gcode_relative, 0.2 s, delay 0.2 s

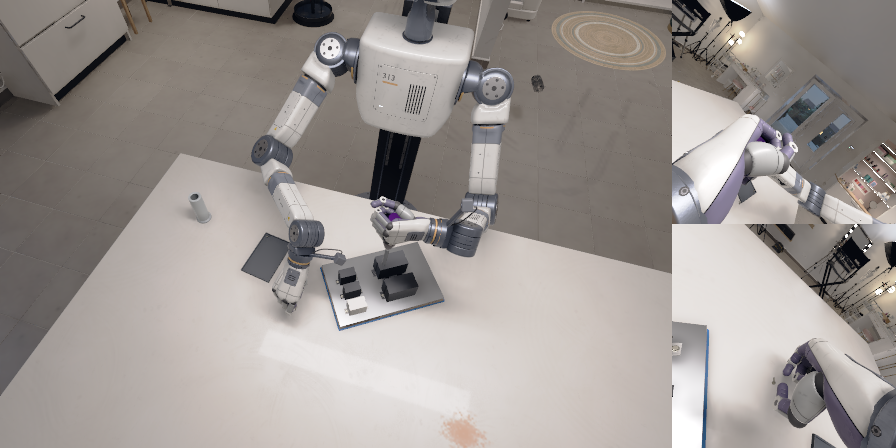R 682 -133 790, 2 -4 -100, 100 -8 2, 4, tips 18 33 106, 18 60 108, 6 43 74, -10 40 66, -21 39 59. L 512 12 1093, -48 -87 1, -87 48 -15, 0, tips 36 -65 102, 20 -36 70, 5 -35 70, -9 -29 68, -21 -28 67. Base. Camera 1045 81 1784, -54 -16 -83, -30 95 2

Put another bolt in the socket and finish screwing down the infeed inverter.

T1 G91 G1 X1.5 Y-1.1 Z-0.1 A-0.8 B0.5 C-9.4 S4.4
